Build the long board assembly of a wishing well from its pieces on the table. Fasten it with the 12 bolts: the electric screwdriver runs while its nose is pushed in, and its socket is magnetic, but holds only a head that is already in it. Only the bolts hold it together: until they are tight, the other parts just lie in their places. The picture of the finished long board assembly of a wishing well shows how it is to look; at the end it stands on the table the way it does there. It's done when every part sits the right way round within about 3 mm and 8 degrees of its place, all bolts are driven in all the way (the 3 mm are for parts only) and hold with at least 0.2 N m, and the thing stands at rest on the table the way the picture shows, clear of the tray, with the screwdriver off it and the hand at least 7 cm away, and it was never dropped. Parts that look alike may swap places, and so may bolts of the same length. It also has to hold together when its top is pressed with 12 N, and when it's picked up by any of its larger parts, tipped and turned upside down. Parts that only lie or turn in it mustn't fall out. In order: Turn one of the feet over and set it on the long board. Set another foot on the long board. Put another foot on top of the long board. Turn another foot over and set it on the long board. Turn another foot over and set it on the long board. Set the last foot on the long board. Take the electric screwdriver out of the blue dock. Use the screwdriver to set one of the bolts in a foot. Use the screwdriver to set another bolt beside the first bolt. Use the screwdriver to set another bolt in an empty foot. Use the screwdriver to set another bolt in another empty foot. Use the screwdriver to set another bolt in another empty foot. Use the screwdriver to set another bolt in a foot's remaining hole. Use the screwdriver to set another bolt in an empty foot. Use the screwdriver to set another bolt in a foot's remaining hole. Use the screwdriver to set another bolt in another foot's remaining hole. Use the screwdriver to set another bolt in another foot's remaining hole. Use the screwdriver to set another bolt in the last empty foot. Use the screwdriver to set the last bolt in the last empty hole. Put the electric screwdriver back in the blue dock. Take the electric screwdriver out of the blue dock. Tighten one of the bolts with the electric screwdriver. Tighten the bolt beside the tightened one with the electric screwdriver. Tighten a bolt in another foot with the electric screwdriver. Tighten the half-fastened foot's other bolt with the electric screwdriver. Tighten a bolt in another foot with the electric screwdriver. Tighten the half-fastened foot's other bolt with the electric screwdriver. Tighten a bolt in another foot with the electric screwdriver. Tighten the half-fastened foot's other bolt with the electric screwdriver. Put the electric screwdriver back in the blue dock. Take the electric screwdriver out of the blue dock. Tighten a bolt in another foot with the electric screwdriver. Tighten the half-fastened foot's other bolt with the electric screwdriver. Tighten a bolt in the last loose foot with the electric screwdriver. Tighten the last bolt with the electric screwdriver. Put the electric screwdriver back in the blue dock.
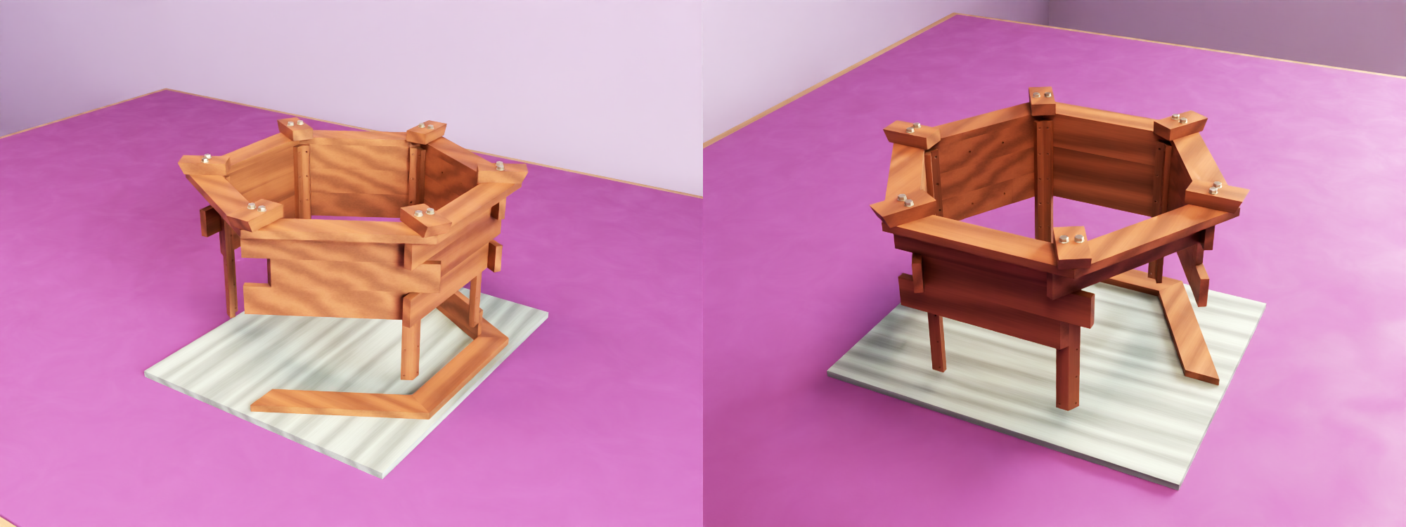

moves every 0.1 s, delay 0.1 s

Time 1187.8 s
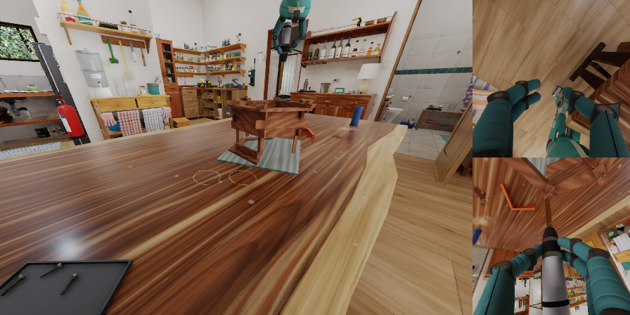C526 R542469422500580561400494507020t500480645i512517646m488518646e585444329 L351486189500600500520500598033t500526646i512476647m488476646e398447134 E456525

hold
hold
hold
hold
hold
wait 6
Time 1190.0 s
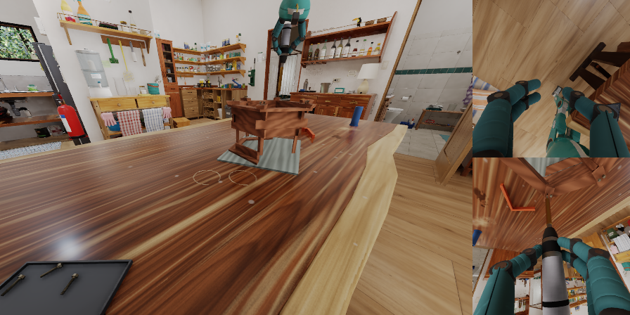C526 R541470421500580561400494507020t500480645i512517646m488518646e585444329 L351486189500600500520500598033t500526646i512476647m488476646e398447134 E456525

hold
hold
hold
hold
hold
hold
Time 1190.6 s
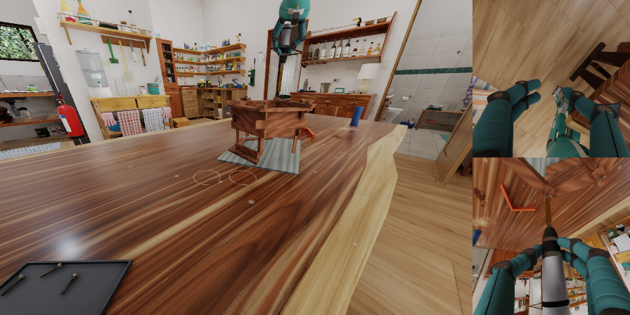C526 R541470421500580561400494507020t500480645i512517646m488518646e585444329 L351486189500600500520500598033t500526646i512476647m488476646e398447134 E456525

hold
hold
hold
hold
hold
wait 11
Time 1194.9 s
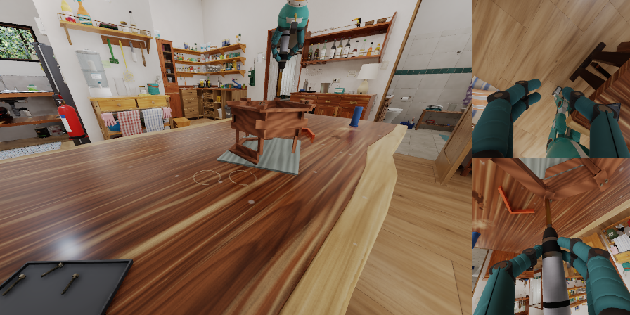C526 R541475421500579561400494507020t500481645i512517646m488518646e587445328 L351486189500600500520500598033t500526646i512476647m488476646e398447134 E456525

R500505500
hold
hold
hold
hold
hold
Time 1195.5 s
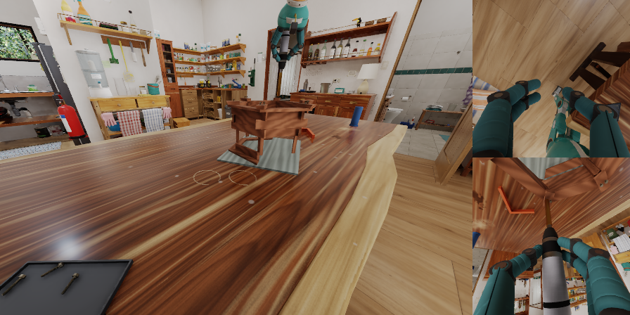C526 R541475421500579561400494507020t500481645i512517646m488518646e587444328 L351486189500600500520500598033t500526646i512476647m488476646e398447134 E456525

hold
hold
hold
hold
hold
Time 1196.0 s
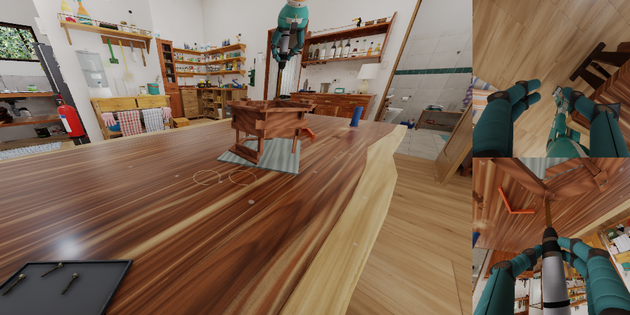C526 R541476421500579561400494507020t500481645i512517646m488518646e587444328 L351486189500600500520500598033t500526646i512476647m488476646e398447134 E456525

R500502501
R500499500
R500496500
R500493501
R500488502i500481492
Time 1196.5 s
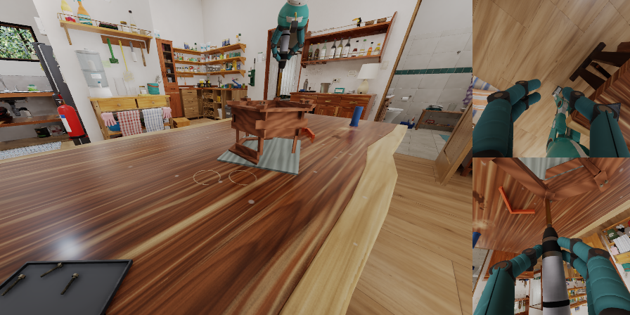C526 R541475420500580560400494507020t500481645i512517647m488518646e587444328 L351486189500600500520500598033t500526646i512476647m488476646e398447134 E456525

R500486503
R500489504
R500493503
R500496502
hold
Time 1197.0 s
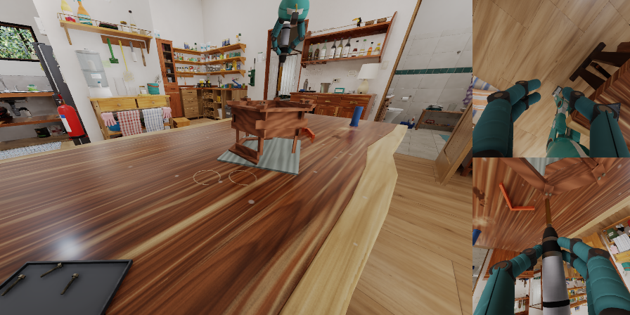C526 R541470422500580560400494507020t500481645i512517646m488518646e584445330 L351485189500600500520500598033t500526646i512476647m488476646e398447134 E456525

hold
hold
hold
hold
hold
hold
hold
hold
hold
hold
hold
hold
hold
hold
hold
hold
hold
hold
hold
hold
hold
hold
hold
hold
hold
hold
hold
hold
hold
hold
hold
hold
hold
hold
hold
hold
hold
hold
Rt500524489
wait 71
B500501501
B500503503
B501507506
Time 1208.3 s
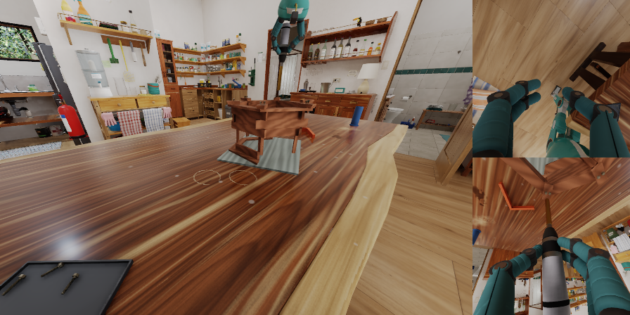C526 R541470423500580561400494507020t500481645i512517646m488518646e584445330 L351485189500600500520500598033t500526646i512476647m488476646e398447134 E456525

B501511510
B502515514
Ri500480491 B502519517
B502522520
B502525523
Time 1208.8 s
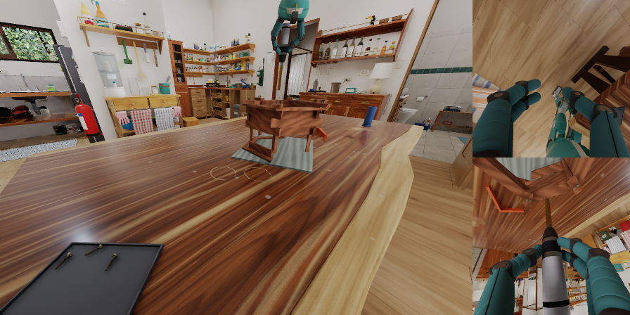C526 R541470423500580561400494507020t500480645i512517646m488518646e586445330 L351485189500600500520500598033t500526646i512476647m488476646e398447135 E456525

Ri500481492 B503528525
B503530527
B503532530
B503535532
B503537533
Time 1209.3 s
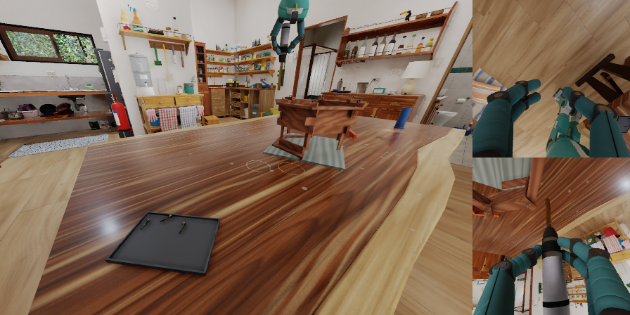C526 R541470423500580560400494507020t500480645i512517646m488518646e587445330 L351485189500600500520500598033t500526646i512476647m488476646e399447136 E456525

B503538534
B504538535
B504538535
B503538535
B503538535
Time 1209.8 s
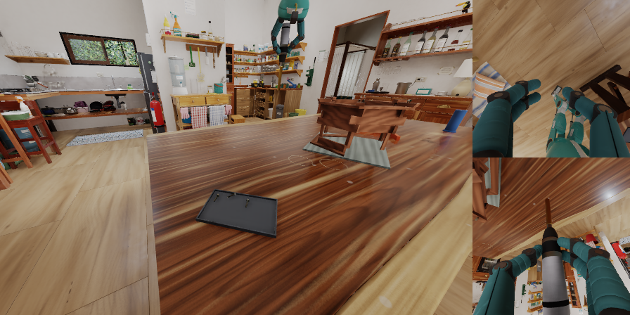C526 R541470423500580560400494507020t500480645i512517646m488518646e587445330 L351485189500600500520500598033t500526646i512476647m488476646e399447137 E456525

B503538534
B503536533
B503534531
B503532530
B503530528
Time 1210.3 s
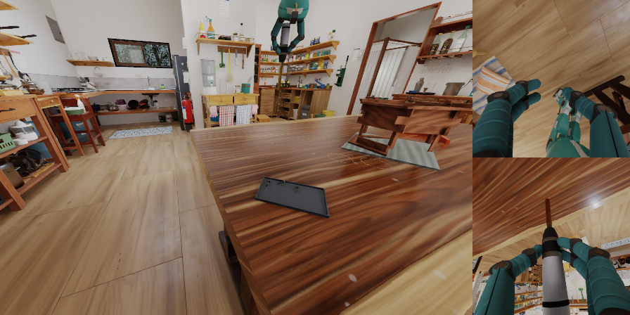C526 R541469422500580561400494508020t500480645i512517646m488518646e587445330 L351486189500600500520500598033t500526646i512476647m488476646e399447136 E456525

B503527525
B503524522
B502522520
B502518516
B501514513
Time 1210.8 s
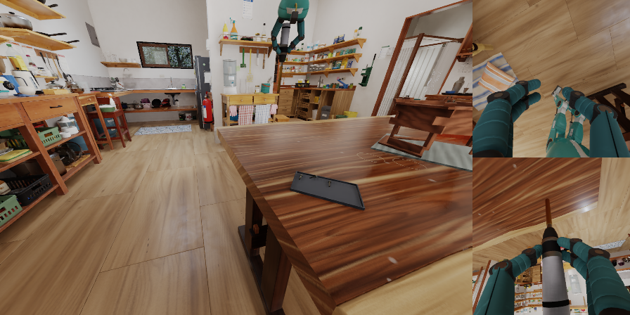C526 R541469422500580561400495508020t500480645i512517646m488518646e586445330 L351486189500600500520500598033t500526646i512476647m488476646e399447135 E456525

B501511510
B501507506
hold
hold
hold
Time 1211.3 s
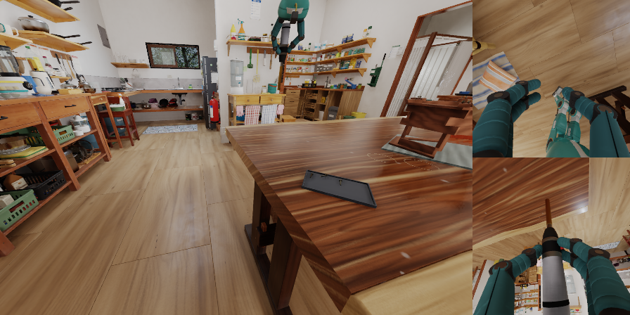C526 R541469422500580561400495507020t500480645i512517646m488518646e584445330 L351486189501600500520500598033t500526646i512476647m488476646e398447134 E456525

hold
hold
hold
hold
hold
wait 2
